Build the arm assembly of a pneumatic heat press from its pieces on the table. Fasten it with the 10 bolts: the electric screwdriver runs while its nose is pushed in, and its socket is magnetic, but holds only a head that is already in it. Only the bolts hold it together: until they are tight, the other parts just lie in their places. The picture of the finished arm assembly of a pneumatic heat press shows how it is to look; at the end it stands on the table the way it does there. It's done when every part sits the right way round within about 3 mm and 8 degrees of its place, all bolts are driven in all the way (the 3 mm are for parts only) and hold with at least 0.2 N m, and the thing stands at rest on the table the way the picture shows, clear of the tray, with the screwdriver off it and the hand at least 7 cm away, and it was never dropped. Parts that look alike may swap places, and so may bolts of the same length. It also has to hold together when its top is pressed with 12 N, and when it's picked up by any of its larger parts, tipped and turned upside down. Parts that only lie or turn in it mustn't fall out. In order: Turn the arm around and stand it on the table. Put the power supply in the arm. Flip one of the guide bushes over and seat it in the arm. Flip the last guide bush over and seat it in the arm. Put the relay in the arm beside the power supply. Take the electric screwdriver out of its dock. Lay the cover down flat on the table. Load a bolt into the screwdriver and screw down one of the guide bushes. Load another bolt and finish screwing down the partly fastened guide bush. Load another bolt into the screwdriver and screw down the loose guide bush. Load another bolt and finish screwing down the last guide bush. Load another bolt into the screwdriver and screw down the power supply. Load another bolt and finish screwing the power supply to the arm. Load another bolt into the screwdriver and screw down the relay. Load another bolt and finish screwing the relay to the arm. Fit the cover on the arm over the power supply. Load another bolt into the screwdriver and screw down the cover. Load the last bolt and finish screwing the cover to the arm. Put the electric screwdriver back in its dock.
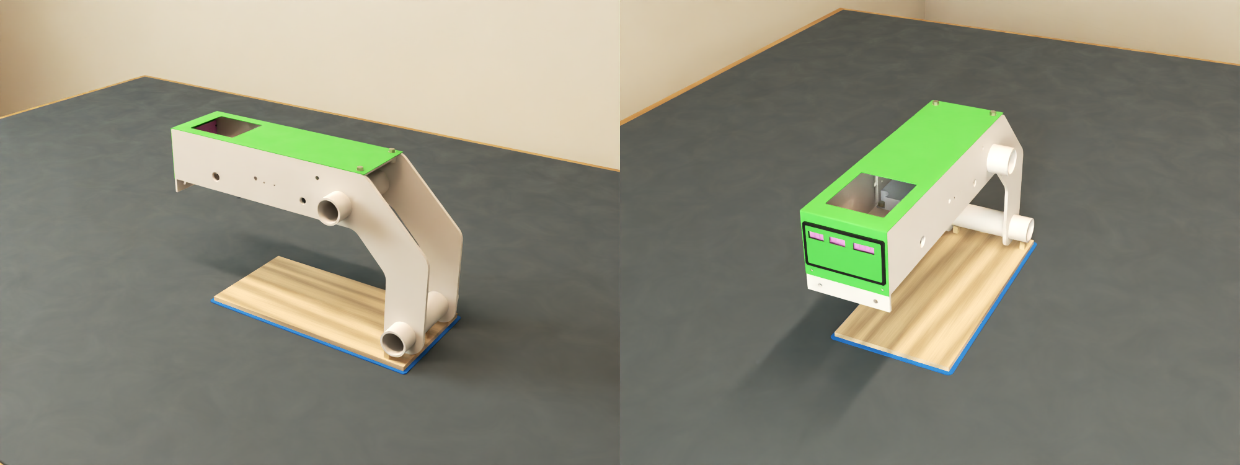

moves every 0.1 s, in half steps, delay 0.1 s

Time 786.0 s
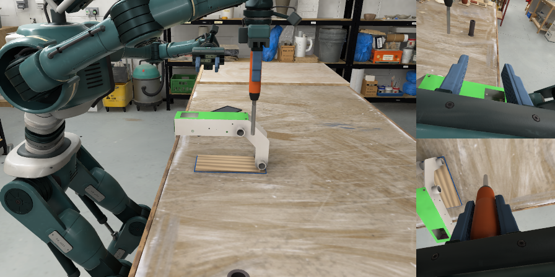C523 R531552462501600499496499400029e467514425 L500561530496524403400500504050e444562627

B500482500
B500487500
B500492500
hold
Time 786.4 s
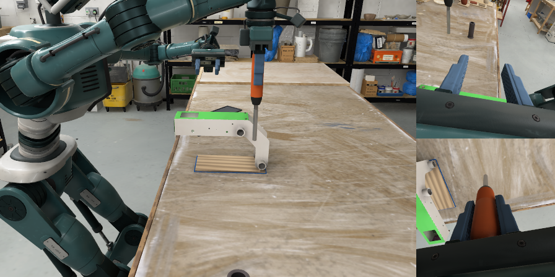C523 R531552455500600499496499400029e466514419 L500561523496524403400500505050e444562621

hold
hold
hold
hold
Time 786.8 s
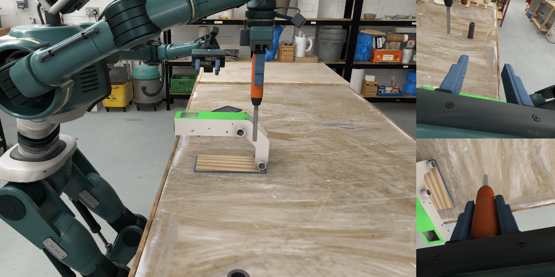C523 R531552455500600499496499400029e466514419 L500561523496524403400500505050e444562621

hold
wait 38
R498498496500502500500
R496500484500506500500
R494502466500512500500
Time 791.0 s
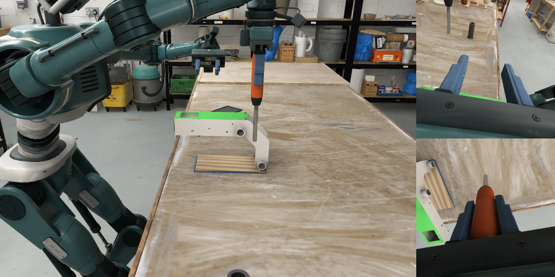C523 R530552454500600499494499400029e466514418 L500561523496524403400499505050e444562621

R491504446500520500500
R487506428500530500500
R483508410500536500500
R483508402500538500500
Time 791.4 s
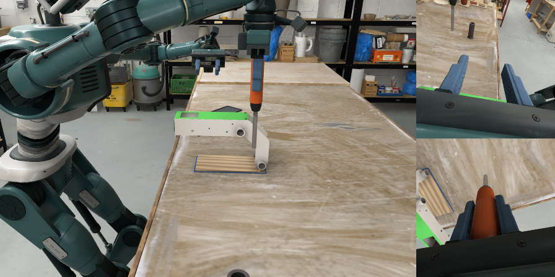C523 R528553442501600499477499403029e462515407 L500561523495524403400500505050e444562621

R483510398500540502500
R485510400500538502500
R485508402500538500500
R483506402500540500500
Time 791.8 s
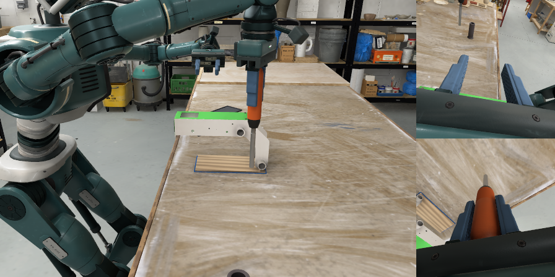C523 R525556420500600499451499413029e455518395 L500561523496524403400499505050e444562621

R481508400500540500500
R481512402500540500500
R479514402500540500500e466508466
R479512404500538500500
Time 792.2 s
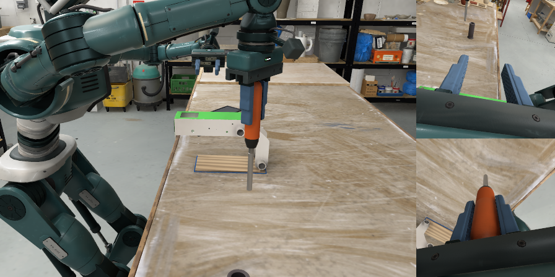C523 R521558399500600500427500431029e448520387 L500561523496524403400499504050e444562621

R479512404500538500500
R481516404498538502500
R481522406498540502500
R483526414500538500500
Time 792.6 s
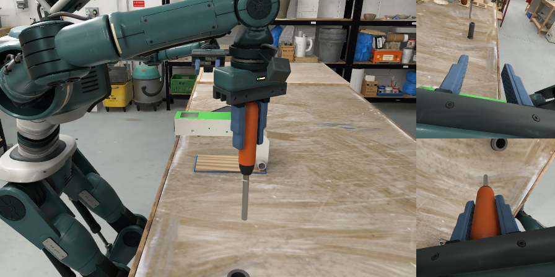C523 R516562378499600500411499454029e443523382 L500561523496524403400500504050e444562621

R487530426500534500500
R493530442498526500500
R494524464498518500500
R496514482500510500500
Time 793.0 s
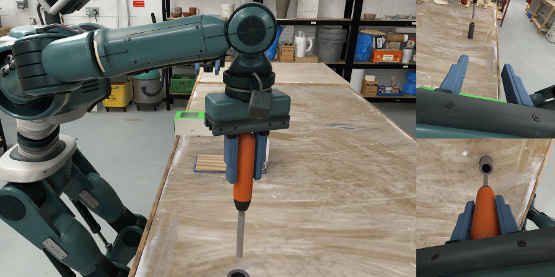C523 R514568364499600500403499476029e442526380 L500561523496524403400499504050e444562621

hold
R500500500
hold
hold
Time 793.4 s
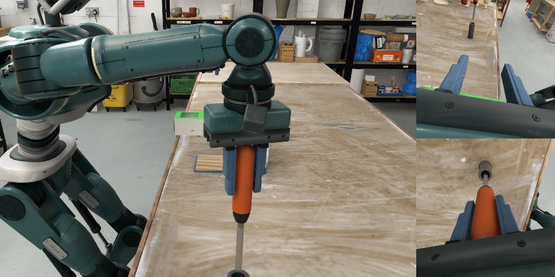C523 R513570363499600500402499478029e442527379 L500561523496524403400499504050e444562621

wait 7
R500500500
R500502500
R500506502
R502510502
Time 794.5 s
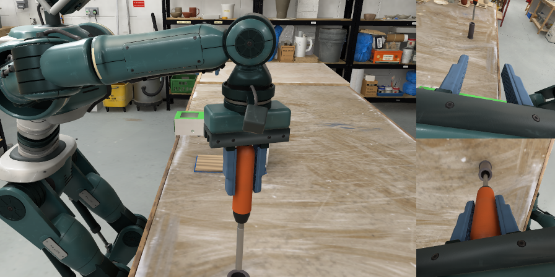C523 R513570363499600500402499478029e442527379 L500561523496524403400500505050e444562621

R502514502
R500518502
R500526502
R500538502
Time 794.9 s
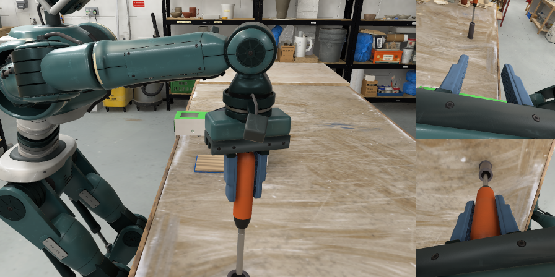C523 R514574363499600500402499478029e441529378 L500561523496524403400500505050e444562621

R500548500
R500556500
R500564500e494516492
R500566500
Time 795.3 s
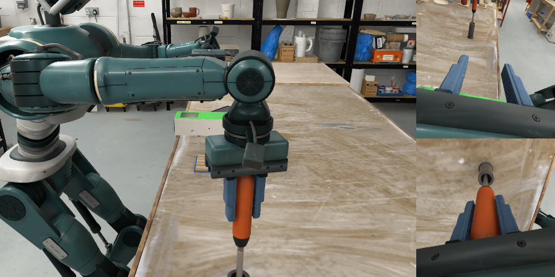C523 R514585363499600500402499478029e440533377 L500561523496524403400500505050e444562621

R498562500
R498552502
R500536500
R500526500
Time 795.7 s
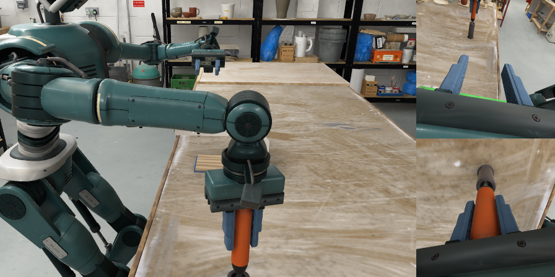C523 R514598363499600500402499478029e440537376 L500561523495524403400499505050e444562621

R500516500
R500510500
R500504500
R500502502500500498500
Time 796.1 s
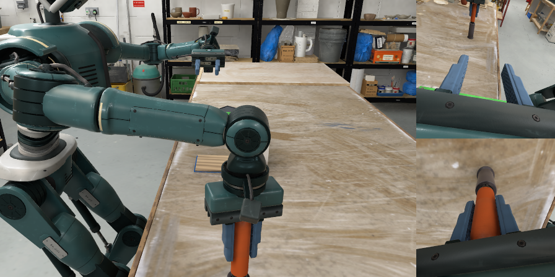C523 R514601363499600500402499478029e441538376 L500561523496524403400500505050e444562621

hold
hold
hold
hold
R502502502500500500523
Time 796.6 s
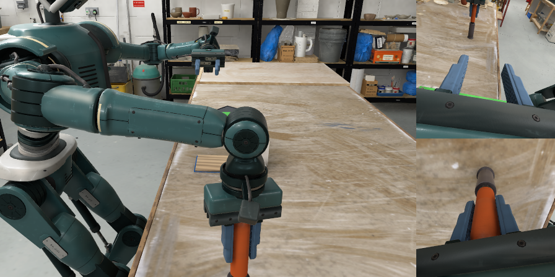C523 R513601363499600500402499478029e440538376 L500561523496524403400500505050e444562621

hold
hold
R500500498
hold
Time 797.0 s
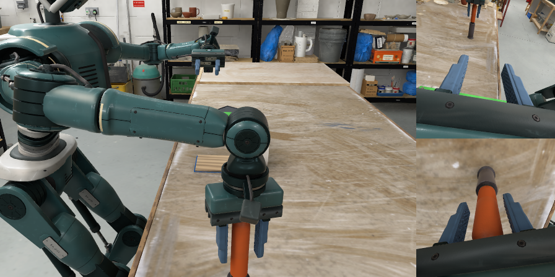C523 R514602363499600499402499478052e441538376 L500561523496524403400500504050e444562621

hold
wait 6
R498492500
R498482500
R500464500
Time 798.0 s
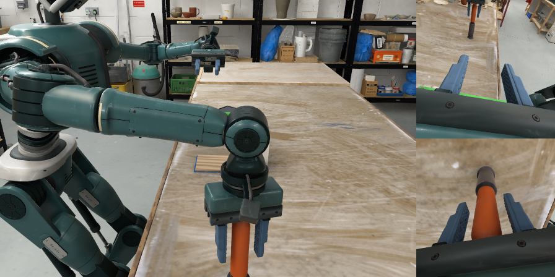C523 R514600363499600500402499479052e440537376 L500561523496524403400500505050e444562621

R500448500
R500434500
R498426500
R500430498
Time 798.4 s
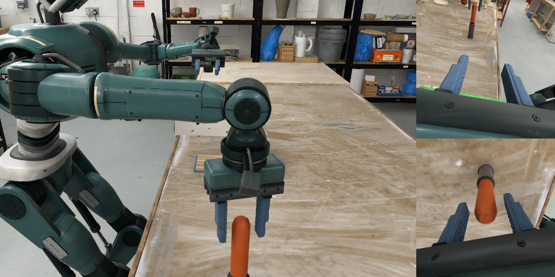C523 R513587363499600500402499478052e440533376 L500561523496524403400500505050e444562621

R502440498
R502458500
R502472500
R500486500
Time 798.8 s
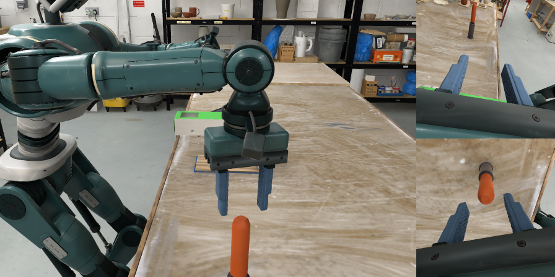C523 R514577363499600500402499479052e441530378 L500561523496524403400500505050e444562621

hold
hold
hold
hold
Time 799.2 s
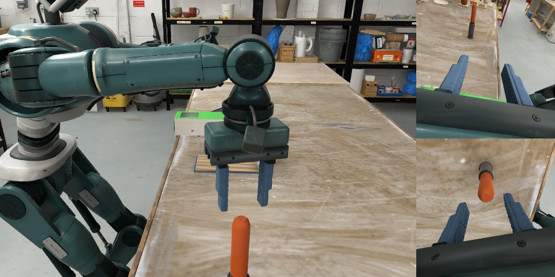C523 R514576363499600499402499478052e441530378 L500561523496524403400500505050e444562621

hold
hold
hold
hold
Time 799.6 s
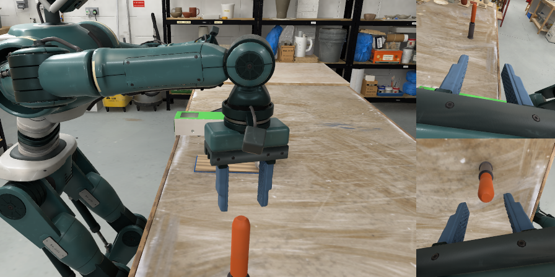C523 R514577363499600500402499479052e441530378 L500561523496524403400500505050e444562621

hold
hold
hold
hold
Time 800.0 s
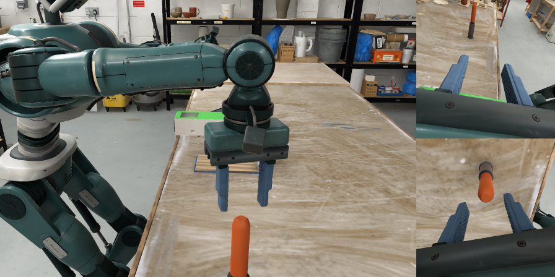C523 R514577363499600500402499479052e441530378 L500561523496524403400500505050e444562621

done
